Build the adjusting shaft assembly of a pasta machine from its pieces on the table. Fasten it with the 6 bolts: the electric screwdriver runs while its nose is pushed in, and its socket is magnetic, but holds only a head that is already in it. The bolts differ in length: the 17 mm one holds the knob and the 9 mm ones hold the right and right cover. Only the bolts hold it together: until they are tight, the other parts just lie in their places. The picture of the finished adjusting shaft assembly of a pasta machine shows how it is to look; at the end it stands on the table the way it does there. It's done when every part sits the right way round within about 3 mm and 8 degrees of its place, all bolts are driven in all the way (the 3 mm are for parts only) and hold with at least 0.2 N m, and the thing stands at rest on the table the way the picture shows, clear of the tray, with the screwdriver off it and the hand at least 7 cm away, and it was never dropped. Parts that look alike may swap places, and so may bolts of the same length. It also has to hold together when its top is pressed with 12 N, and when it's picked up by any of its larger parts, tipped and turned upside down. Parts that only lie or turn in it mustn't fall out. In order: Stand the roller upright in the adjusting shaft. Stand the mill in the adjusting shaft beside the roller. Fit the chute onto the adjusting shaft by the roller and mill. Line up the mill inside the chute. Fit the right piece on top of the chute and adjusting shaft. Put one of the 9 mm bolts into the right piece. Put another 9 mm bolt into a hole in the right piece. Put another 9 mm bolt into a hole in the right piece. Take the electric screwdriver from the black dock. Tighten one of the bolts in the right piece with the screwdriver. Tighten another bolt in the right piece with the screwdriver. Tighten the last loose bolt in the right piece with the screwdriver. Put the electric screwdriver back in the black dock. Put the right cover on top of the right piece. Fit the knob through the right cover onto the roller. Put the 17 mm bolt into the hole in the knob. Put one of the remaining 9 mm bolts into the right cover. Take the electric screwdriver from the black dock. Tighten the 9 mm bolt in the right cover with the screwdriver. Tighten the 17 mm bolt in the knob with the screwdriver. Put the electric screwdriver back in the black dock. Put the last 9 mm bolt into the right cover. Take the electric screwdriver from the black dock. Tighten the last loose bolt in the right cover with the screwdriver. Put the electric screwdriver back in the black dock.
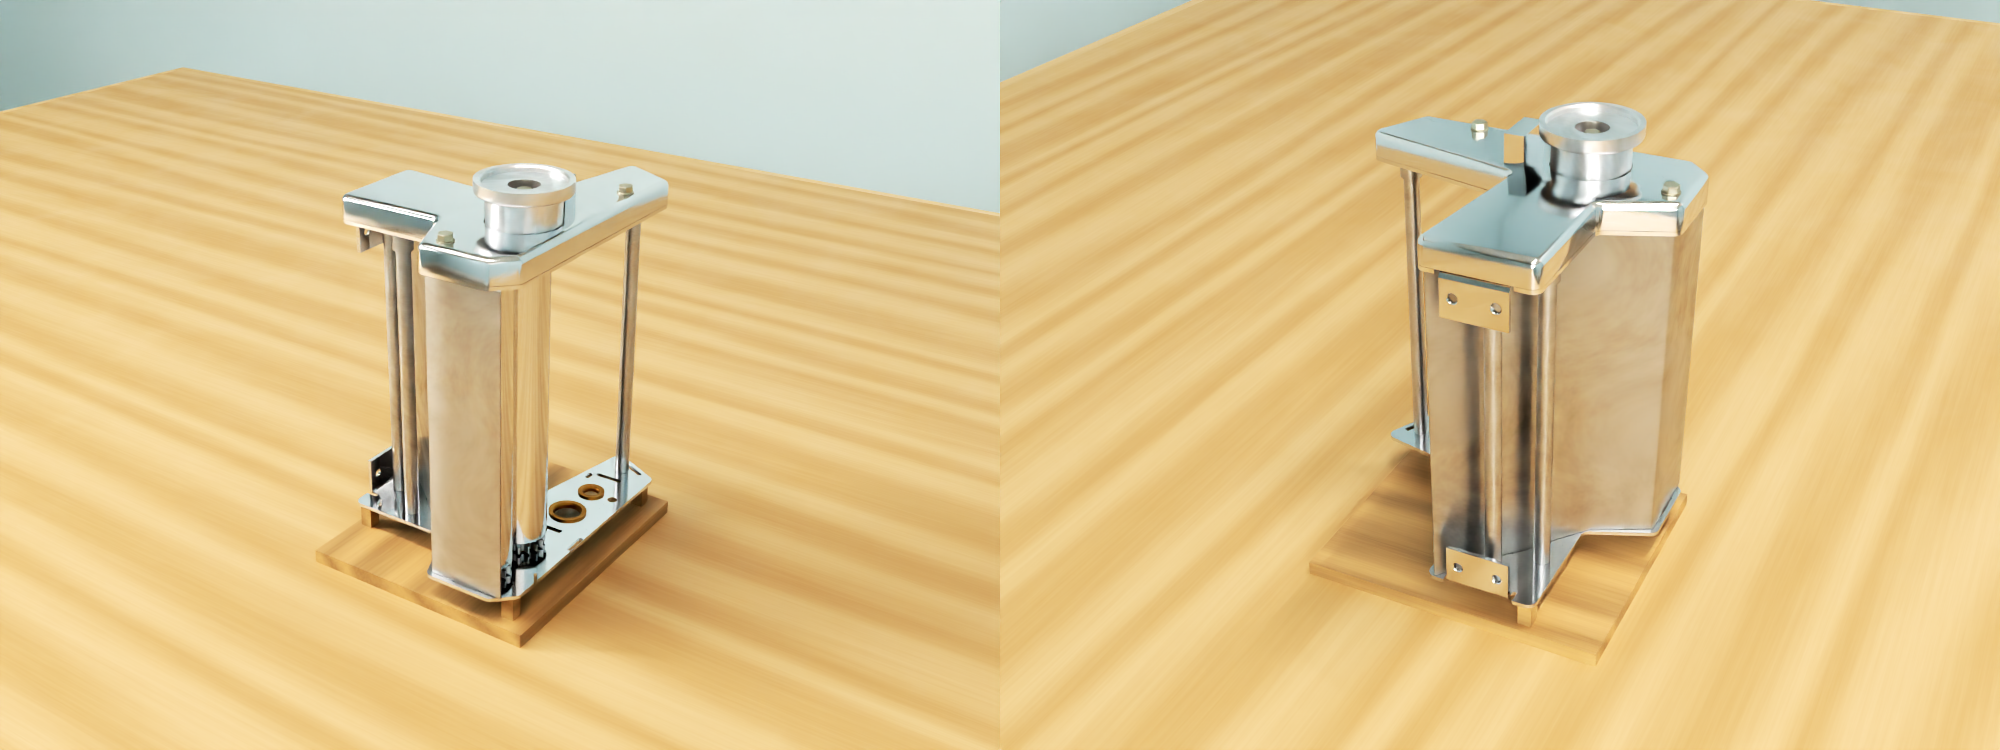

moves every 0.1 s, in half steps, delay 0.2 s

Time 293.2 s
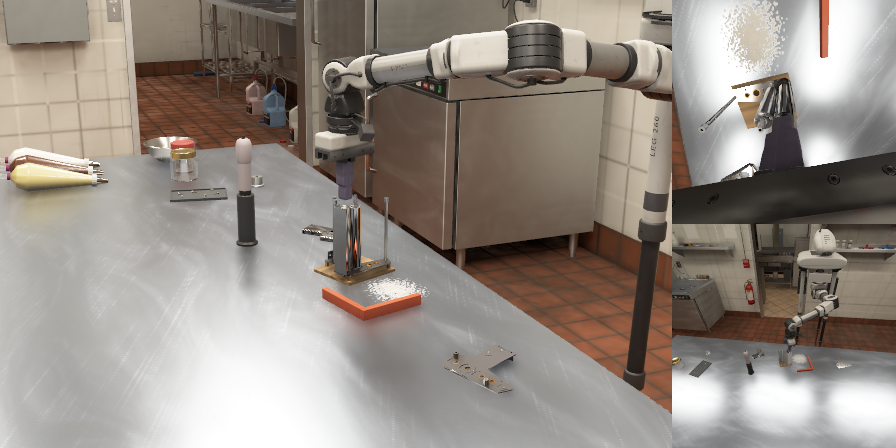C517 R503621670500600500425500434000e578545623

hold
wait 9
R500502500
R500504500
R500506500500498500500
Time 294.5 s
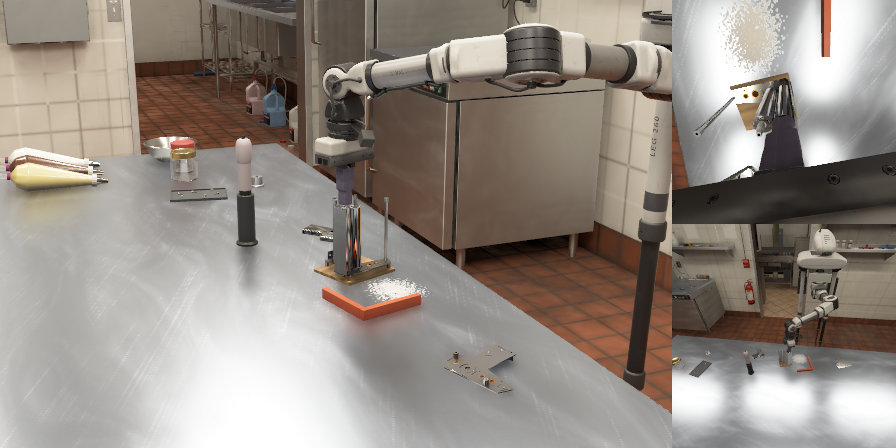C517 R503623670500600500425500434000e578546623

R500506500
R500506502
R500506502
R500500500
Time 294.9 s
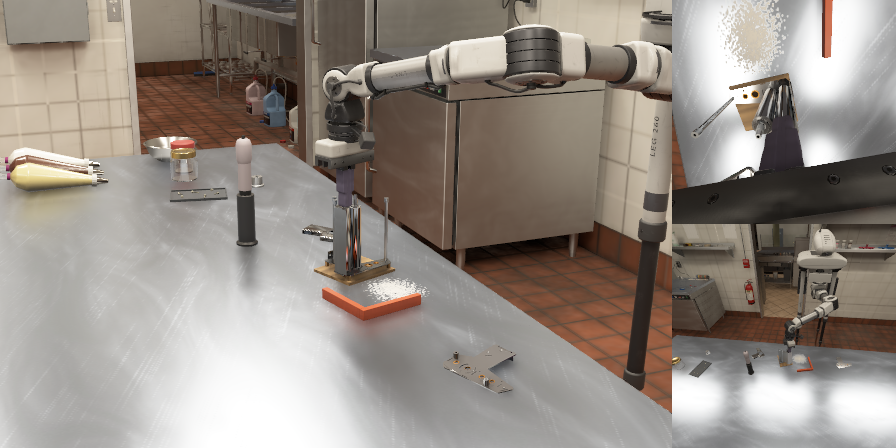C517 R503624670500600500425500434000e578547623

hold
hold
hold
hold
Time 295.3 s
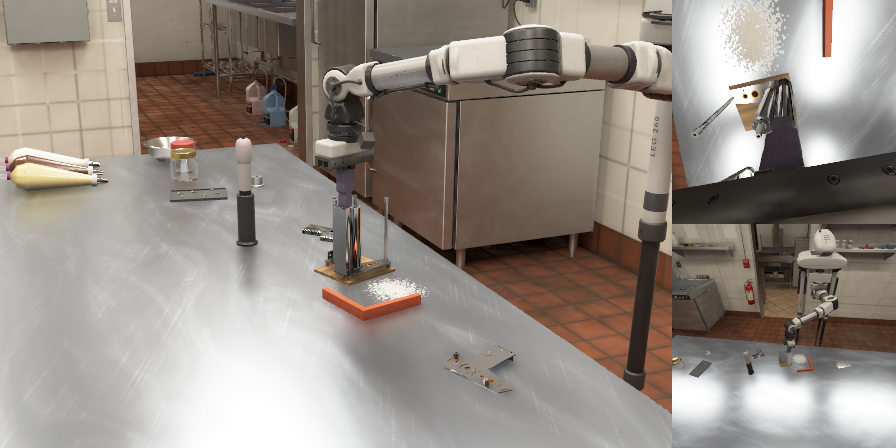C517 R503624670500600500425500434000e578547623

hold
hold
hold
hold
hold
R500502500
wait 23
R500502498
R502502494
R502502492
R502502492
R502502496
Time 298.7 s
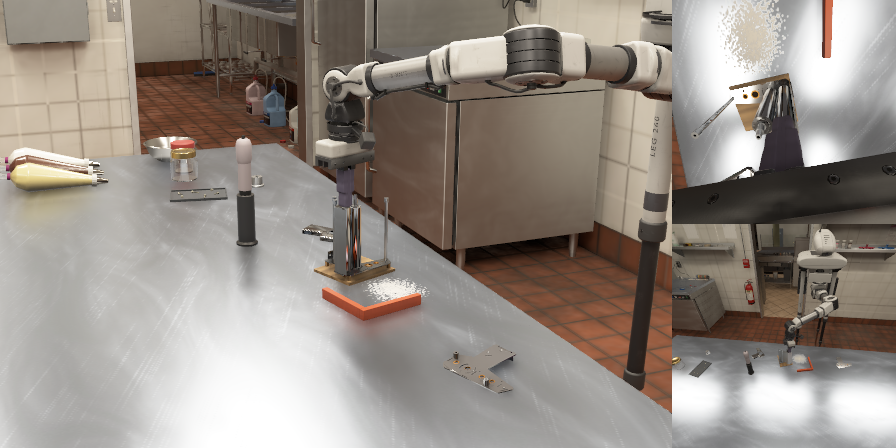C517 R503624670500600500425500434000e578547623

hold
hold
hold
hold
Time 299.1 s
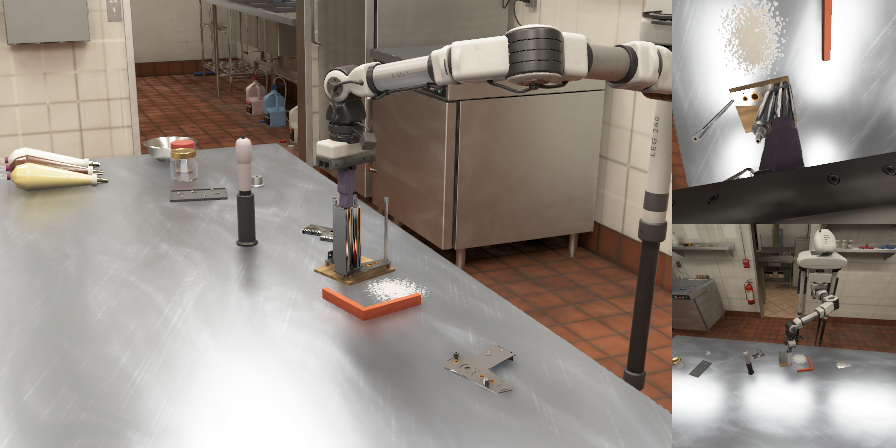C517 R504624669500600500425500434000e579547622

hold
hold
hold
hold
hold
hold
hold
hold
hold
hold
hold
hold
hold
hold
hold
hold
hold
hold
hold
hold
hold
R502502500
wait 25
R500498500
R500494500
R500484500
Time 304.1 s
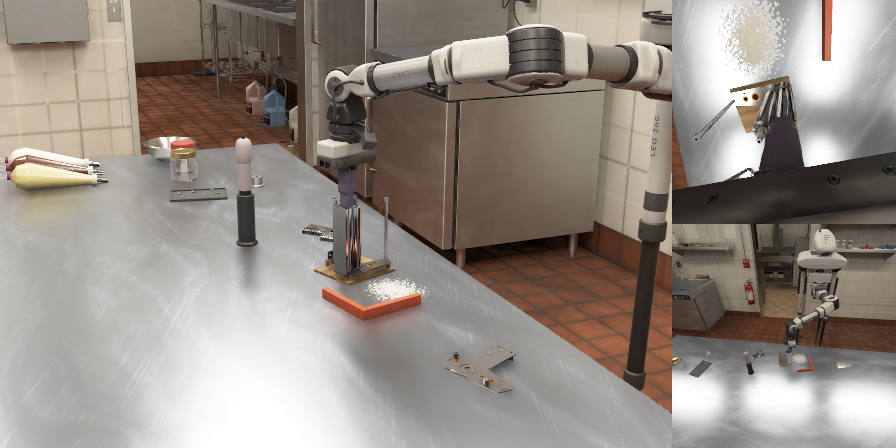C517 R504624669500600500425500434000e579547622

R500472500
R502468494
R503470484
R503476476
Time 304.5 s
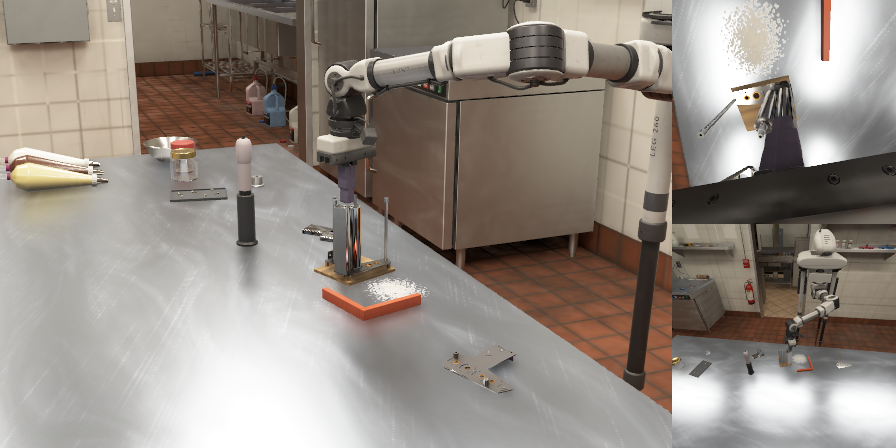C517 R504621669500600500425500434000e579545622

R505484474
R503492482
hold
R500500498
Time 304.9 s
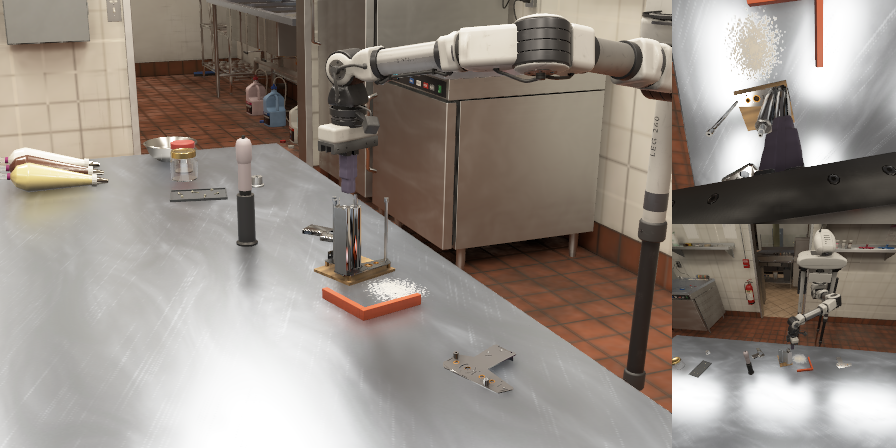C517 R505615665500600500425500434000e582542619

hold
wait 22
R500500502
R498504510
R495508520
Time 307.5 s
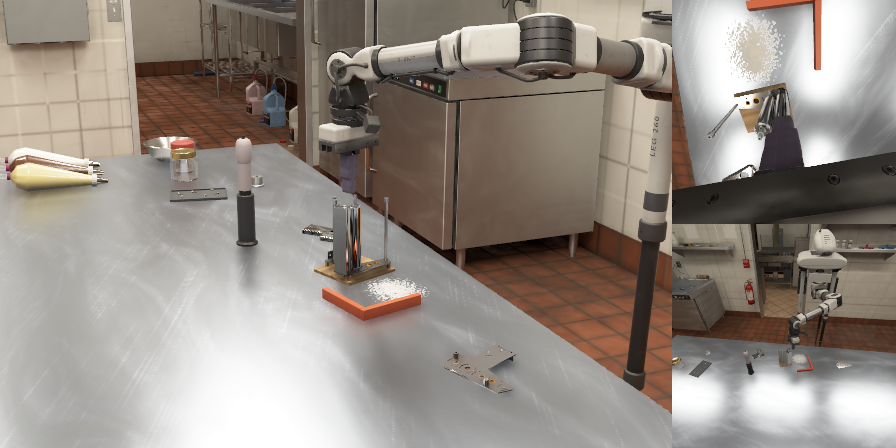C517 R505615664500600500425500434000e582542619

R493512526
R493514528
R497520520
R498526514
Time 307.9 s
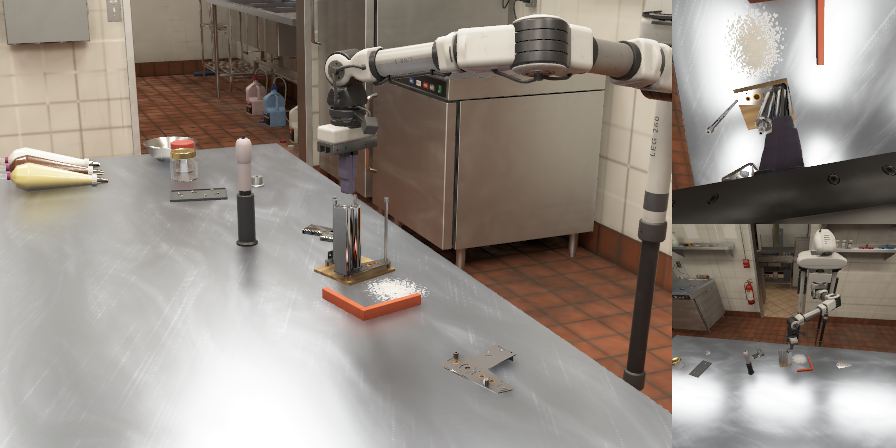C517 R504617667500600500425500434000e580543621

R500526506
R500522502
hold
hold
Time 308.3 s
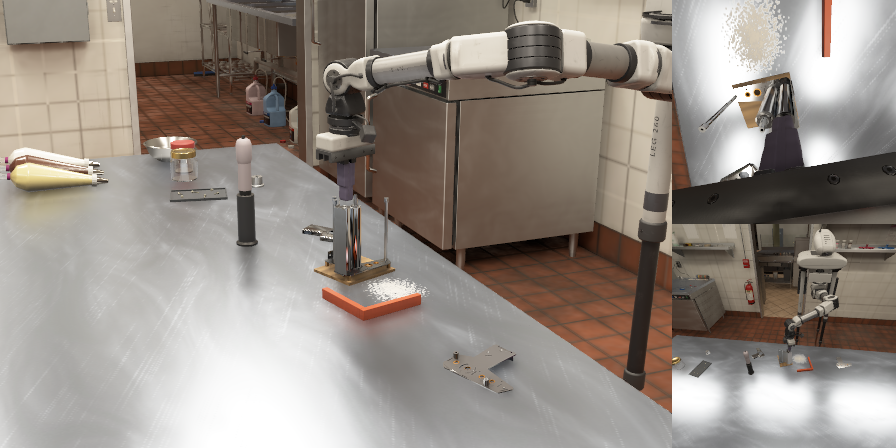C517 R504621671500600500425500434000e579546623

R500500500
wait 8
R500502500
R500504500
R500506500498502500500
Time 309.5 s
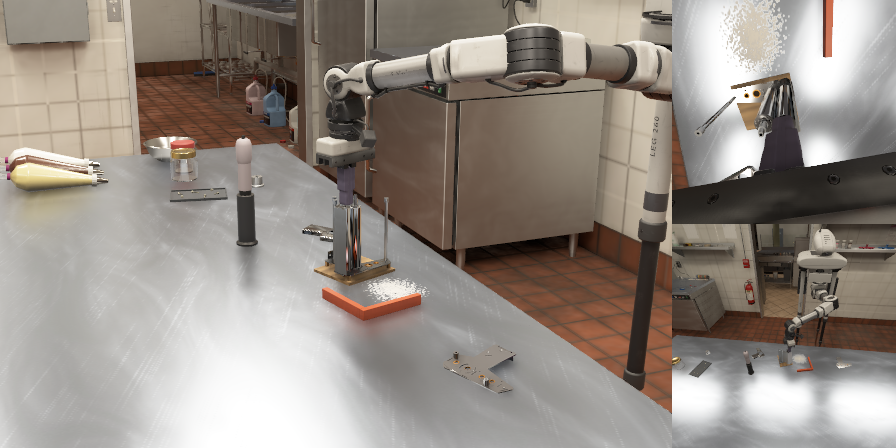C517 R504623671500600500425500434000e578546623

R500506500
R500504500
R498506500
R500500500
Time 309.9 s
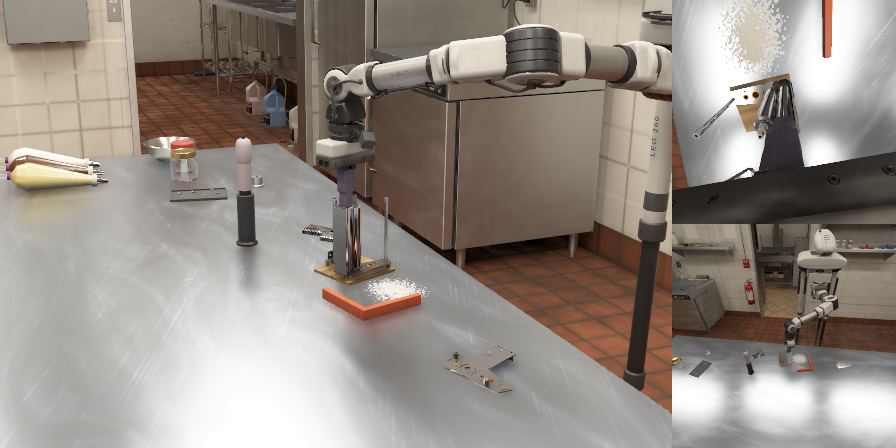C517 R504624671500600499425500434000e578547623

hold
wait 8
R498502500
hold
hold
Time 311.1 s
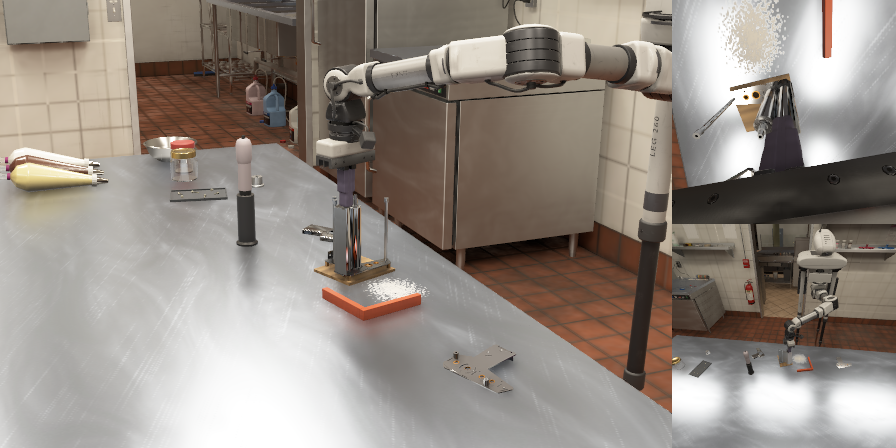C517 R504624671500600499425500434000e578547623

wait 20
R502502498
R502502494
R504502492
R504502492
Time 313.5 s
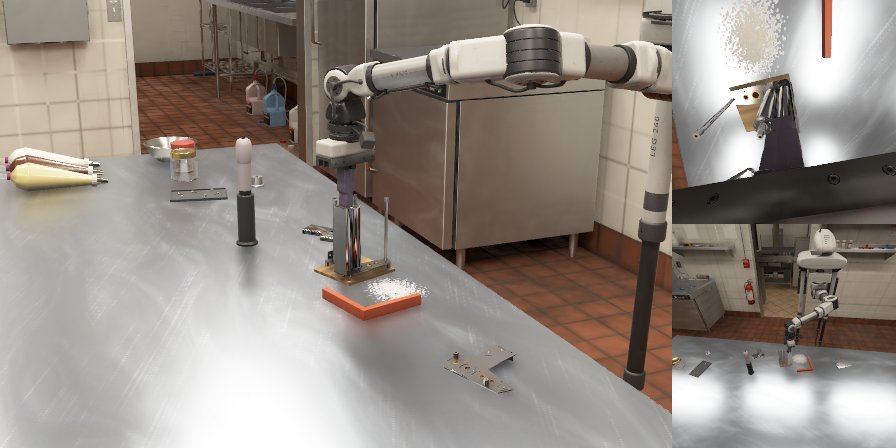C517 R504624670500600499425500434000e578547623

hold
hold
hold
hold
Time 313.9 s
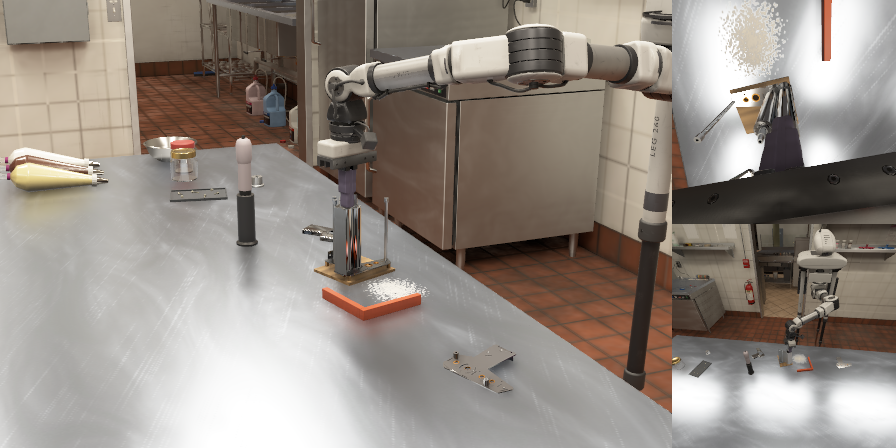C517 R504624669500600499425500434000e579547622

hold
hold
hold
hold
hold
hold
hold
hold
hold
hold
hold
hold
hold
hold
hold
hold
hold
hold
hold
hold
hold
R500502498
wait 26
R500500500
R500498500
R500492500
R500478500
R500468496
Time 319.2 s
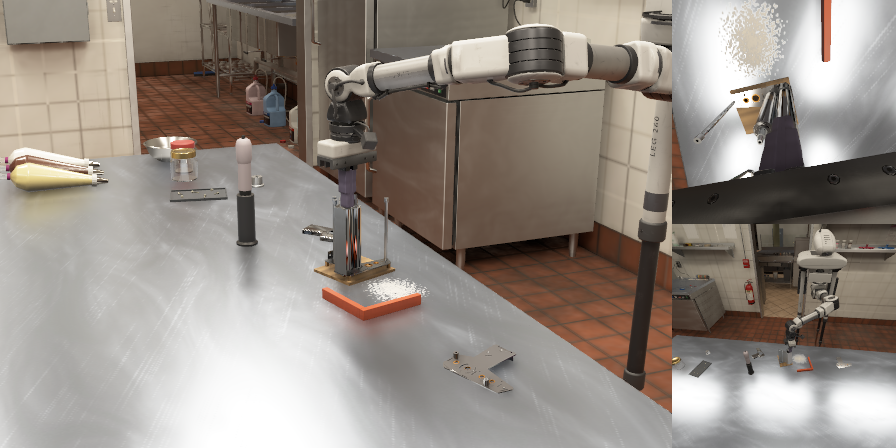C517 R504624669500600499425500434000e579546622

R502468488
R501472482
R503480478
R503488478502500500500
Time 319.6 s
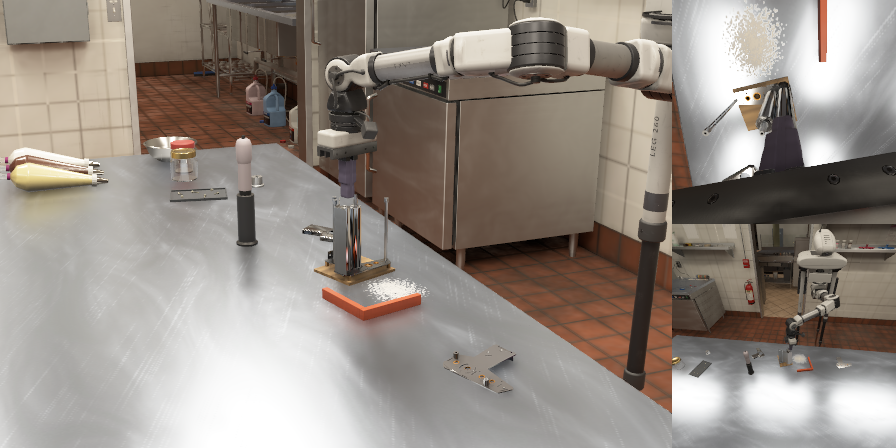C517 R504618668500600499425499434000e580544621

R504494486
hold
hold
hold
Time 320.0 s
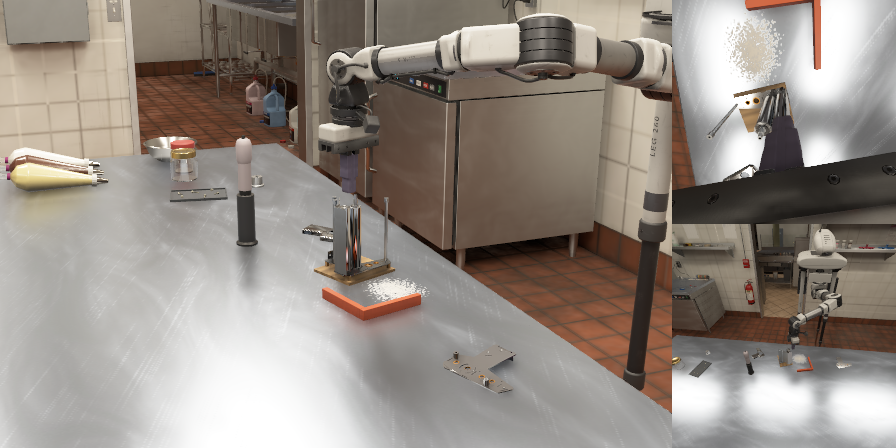C517 R505615664500600500425500434000e582542619

hold
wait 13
R496504508
R495508518
R493510526
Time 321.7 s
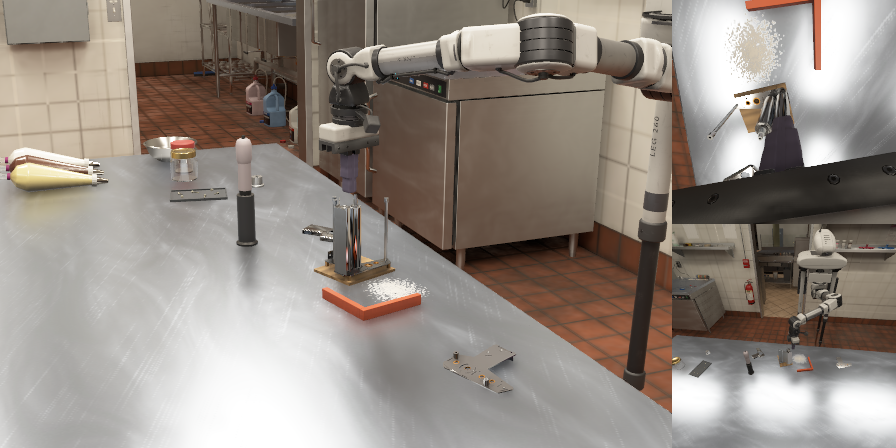C517 R505615664500600500425500434000e582542619

R493512528
R495518522
R498524514
R498526508
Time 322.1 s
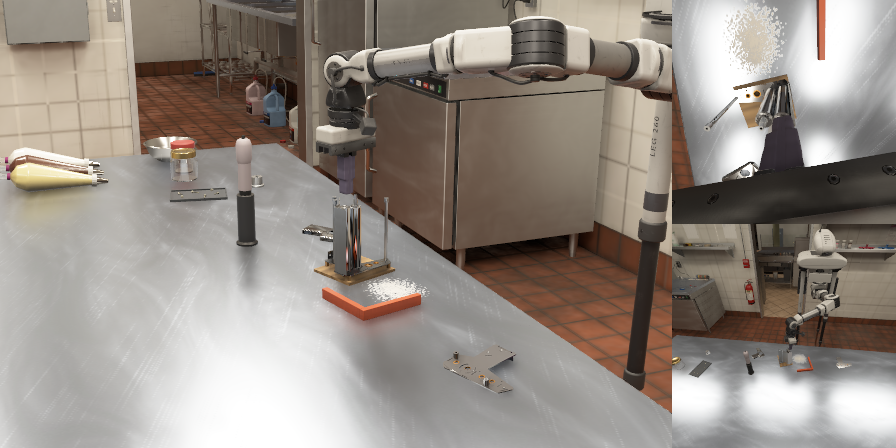C517 R503617669500600500425500434000e580543622

R498524502
R500516500
hold
hold
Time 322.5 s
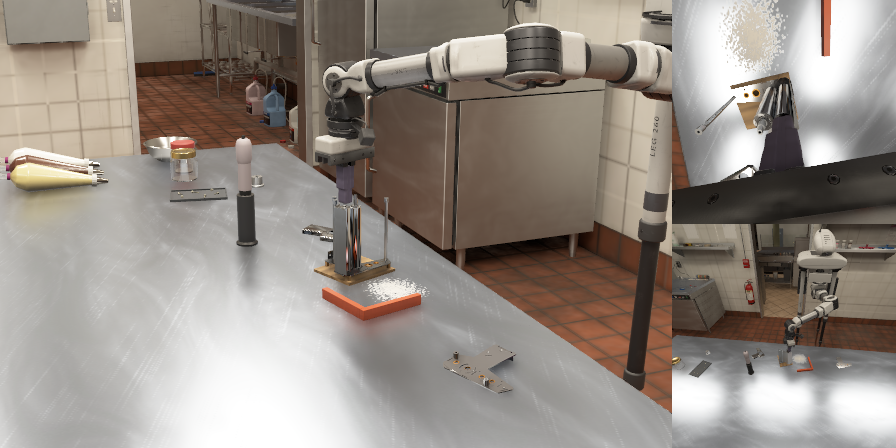C517 R503623670500600500425500434000e578546623

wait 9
R500504500500498500500
hold
R500506500
R500506500
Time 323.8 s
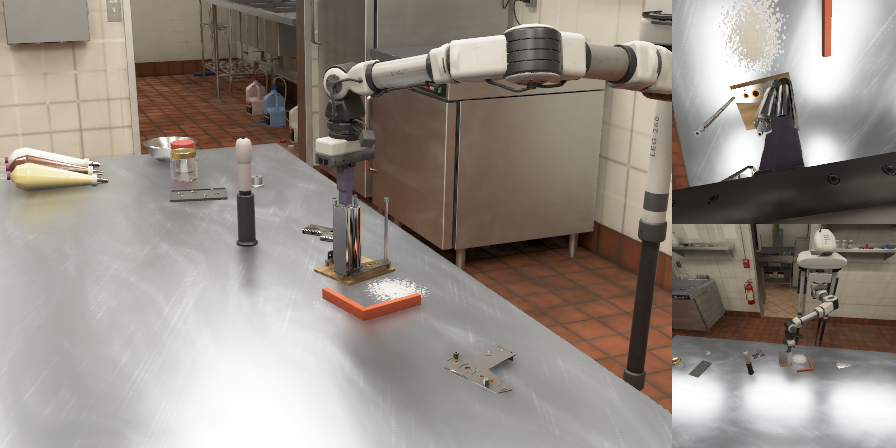C517 R503623671500600500425500434000e578547623

R500506500
R500500500
hold
hold
hold
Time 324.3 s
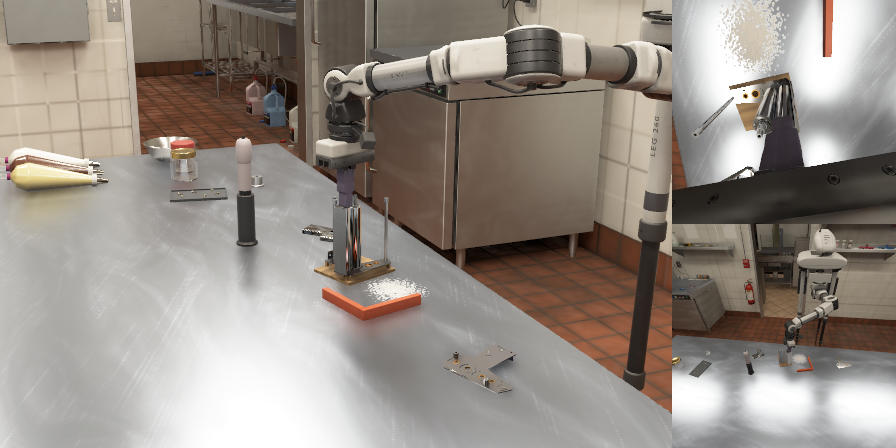C517 R503624671500600500425500434000e578547623

hold
hold
hold
hold
hold
hold
hold
R500502500
hold
R500504500
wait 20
R502504498
R504502496
R506502494
R508502492
R508502492
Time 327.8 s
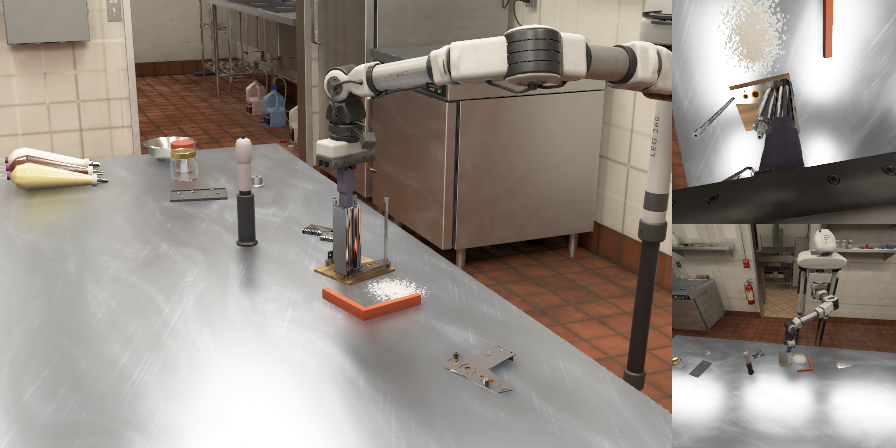C517 R504624670500600500425500434000e579547623

hold
hold
hold
hold
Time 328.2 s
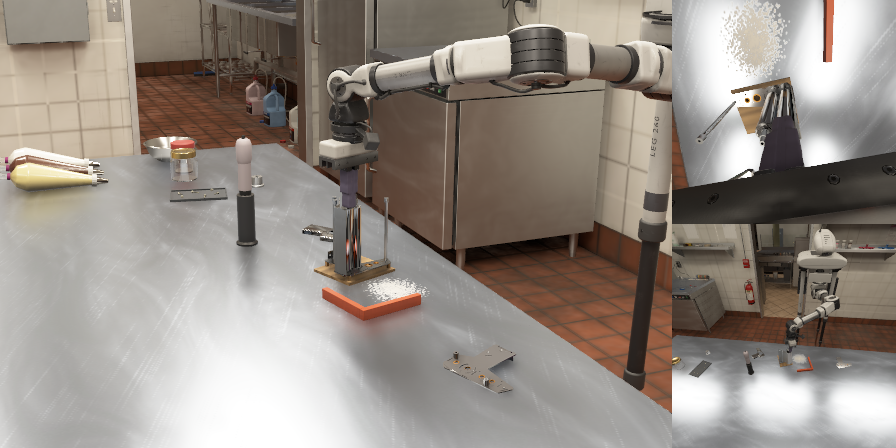C517 R505624669500600500425500434000e580547621

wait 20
R498502500
R496502500
R496502500
hold
R498502500
hold
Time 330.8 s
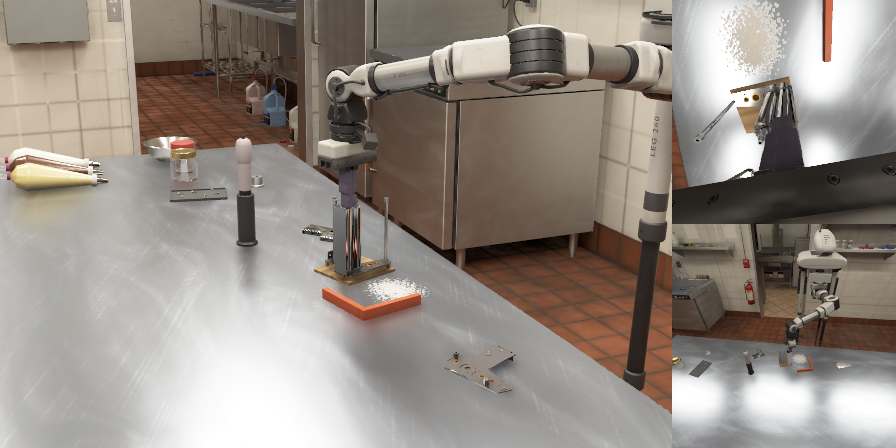C517 R504624669500600500425500434000e579547621

hold
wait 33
R500498500
R500496500
R500486500
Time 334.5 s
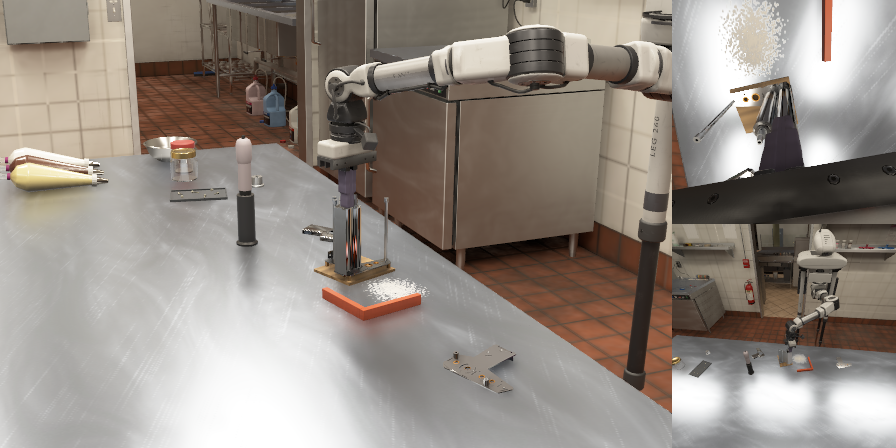C517 R504624669500600500425500434000e579547622

R502474500
R502468494
R502468486
R503474480
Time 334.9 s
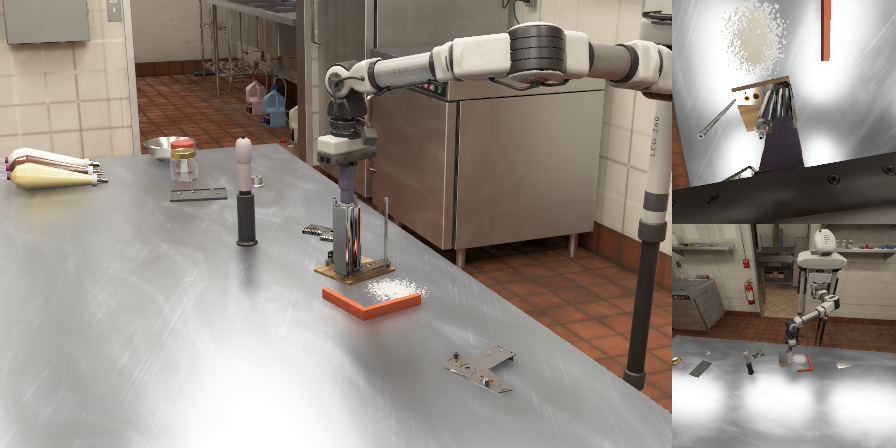C517 R504621669500600500425500434000e580545621

R505482476
R503490482
R502496492
R500500498
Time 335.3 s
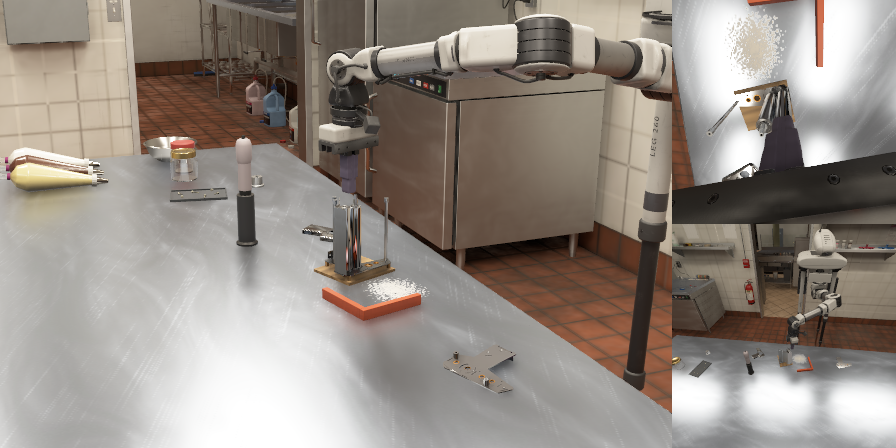C517 R505615665500600500425500434000e582542619

hold
hold
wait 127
R500500500500498500500
R500500504500488500500
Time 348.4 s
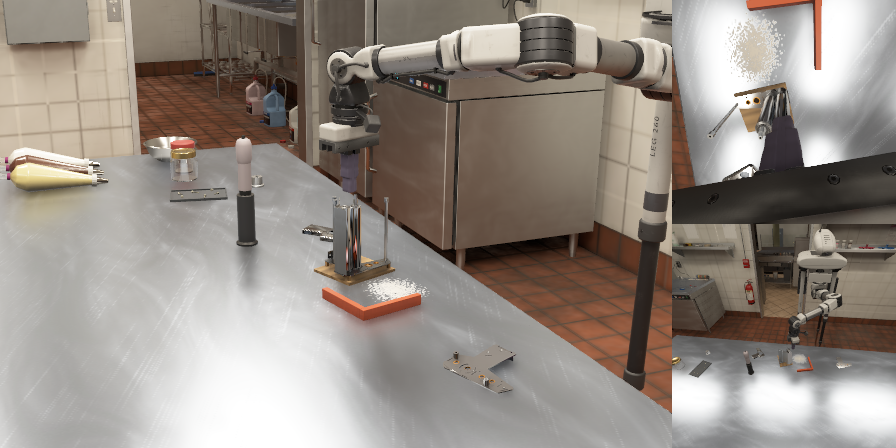C517 R505615664500600500425500434000e582542619

R502500506500476500500
R502500510500462500500
R502500510500450500514
R502500512500442500507
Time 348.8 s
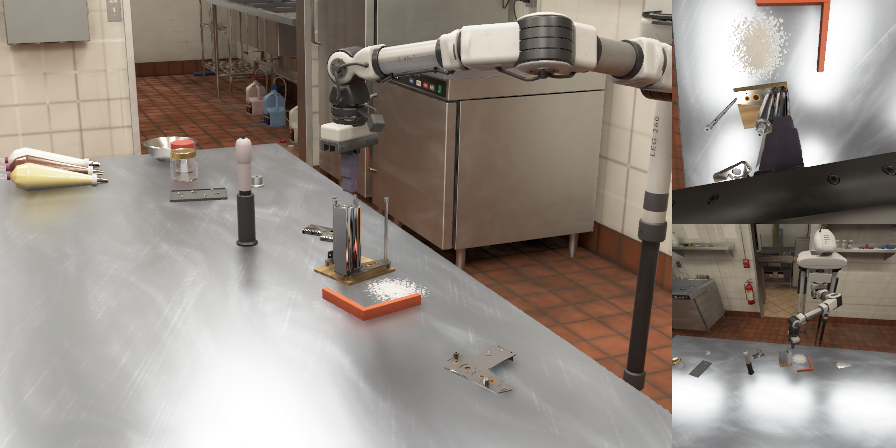C517 R505615665500600500434500425000e582542619

R504500512500438500500
R504500512500436500500
R502500510500436500500
R502500510500436500504
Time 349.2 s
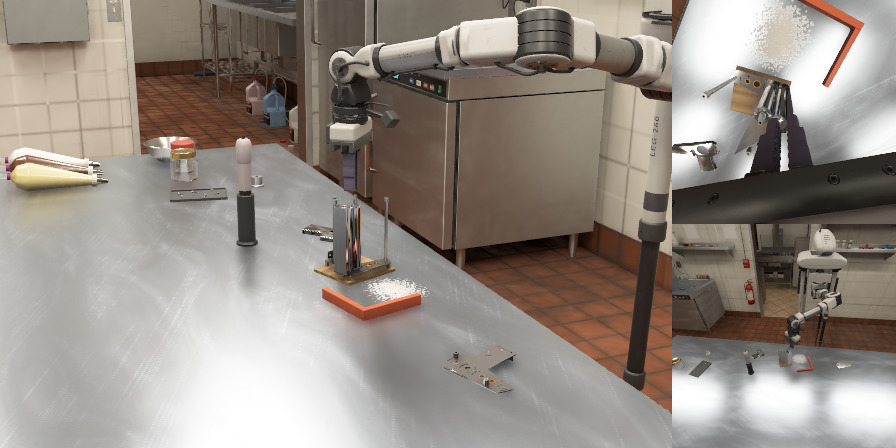C517 R506615667500600500472500404008e582540620

R502500510500436498505
R502500510500438498500
R502500510500438500500
R502500510500436500500
